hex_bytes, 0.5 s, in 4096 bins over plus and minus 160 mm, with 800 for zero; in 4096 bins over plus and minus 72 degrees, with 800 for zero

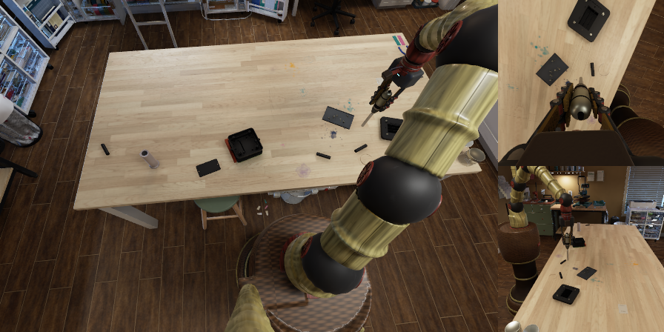R 515 697 590, -1 100 -2, 40 -1 -92, 32. Base. Camera 975, 0 91 42, 100 0 0

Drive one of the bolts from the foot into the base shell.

933861804807800811FFF800800800
